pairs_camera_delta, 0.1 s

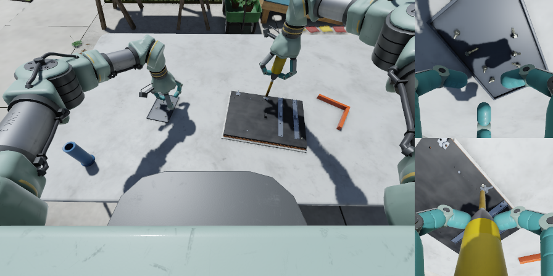R 254 -238 674, 1 53 85, 99 -10 5, 28, tips 0 -25 132, 18 10 132, -17 10 132. L -156 -157 767, 8 46 89, -96 -21 19, 43, tips 0 30 133, 26 -15 133, -26 -15 133. Base. Head 0 59. Camera 1368, 0 -52 -86

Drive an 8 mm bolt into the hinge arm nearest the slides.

R: position x=-2 y=+1 z=+7 rotation rx=+0.1 ry=+0.0 rz=+0.0 grip=-15 thumb thumb_x=+1 thumb_y=+21 thumb_z=-14 index index_x=-25 index_y=-17 index_z=-25 middle middle_x=+22 middle_y=-13 middle_z=-17 | L: position x=+0 y=+0 z=+0 grip=+1 thumb thumb_x=+0 thumb_y=+0 thumb_z=+0 index index_x=+0 index_y=+0 index_z=+0 middle middle_x=+0 middle_y=+0 middle_z=+0 | base forward=+0 left=+0 turn_left=+0.0
